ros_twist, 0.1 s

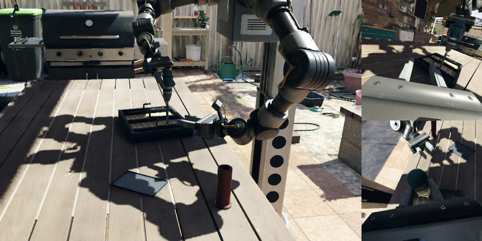R 366 141 213, -40 65 -65, 85 52 0, 36. L 313 323 131, 81 -58 -2, -58 -81 1, 40. Base. Camera 407 1458 543, -7 -94 -34, -100 7 2

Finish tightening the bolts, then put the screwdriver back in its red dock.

right_twist: {linear: {x: 0.000, y: 0.000, z: 0.000}, angular: {x: 0.00, y: 0.00, z: 0.00}}
right_gripper: {position: 0.026}
left_twist: {linear: {x: 0.000, y: 0.000, z: 0.000}, angular: {x: 0.00, y: 0.00, z: 0.00}}
left_gripper: {position: 0.041}
cmd_vel: {linear: {x: 0.000, y: 0.000}, angular: {z: 0.00}}
